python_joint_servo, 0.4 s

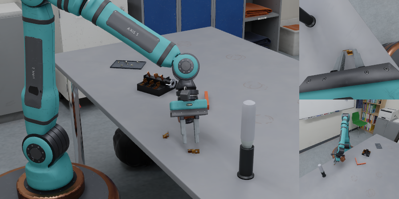R joints 80 0 120 -32 52 -96, 66 -597 41, -38 -26 -89, -56 83 0, 26. Base. Camera -1161 -1178 764, 79 47 -40, 49 -87 -3
arm.servo_j([1.403, 0.000, 2.093, -0.567, 0.915, -1.681])
arm.gripper.move(0.026)
base.move(0.000, 0.000, 0.000)

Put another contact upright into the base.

arm.servo_j([1.403, 0.019, 2.121, -0.588, 0.875, -1.648])
